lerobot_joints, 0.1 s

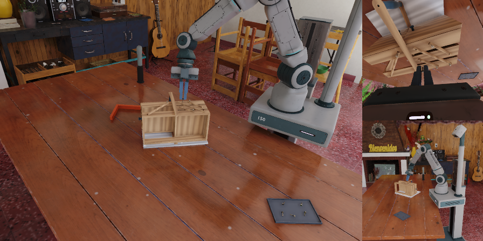R joints 40 27 -20 108 42 54 -117, 401 -352 202, 35 19 -92, -51 86 -1, 6. Torso joints 505. Base. Camera 1234 162 679, -73 -45 -52, -55 83 4
{"j1.pos": 40.1, "j2.pos": 26.7, "j3.pos": -20.3, "j4.pos": 108.5, "j5.pos": 41.7, "j6.pos": 53.6, "j7.pos": -117.0, "grip.pos": 6, "t1.pos": 504.9, "forward.pos": 0.0, "left.pos": 0.0, "turn_left.pos": 0.0}

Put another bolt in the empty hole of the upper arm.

{"j1.pos": 42.6, "j2.pos": 28.5, "j3.pos": -19.0, "j4.pos": 108.9, "j5.pos": 45.5, "j6.pos": 52.6, "j7.pos": -120.2, "grip.pos": 3, "t1.pos": 504.9, "forward.pos": 0.0, "left.pos": 0.0, "turn_left.pos": 0.0}
